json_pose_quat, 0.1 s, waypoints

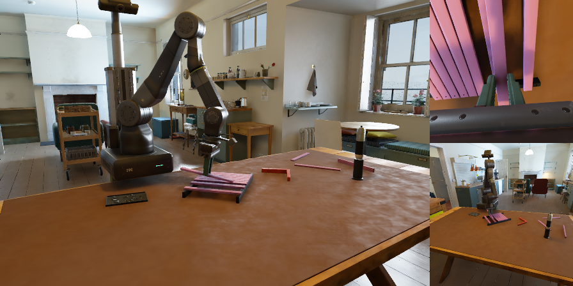R 367 186 83, -11 -11 -99, 65 -76 1, 19. Base. Camera 1356 -373 415, -84 51 -19, 52 85 -1
{"arm": {"position": [0.367, 0.186, 0.083], "rotation": [0.032, 0.936, 0.343, -0.072], "gripper": 0.019}, "base": [0.000, 0.000, 0.000]}

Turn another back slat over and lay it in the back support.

{"arm": {"position": [0.339, 0.192, 0.080], "rotation": [0.029, 0.930, 0.359, -0.079], "gripper": 0.000}, "base": [0.000, -0.001, 0.000]}
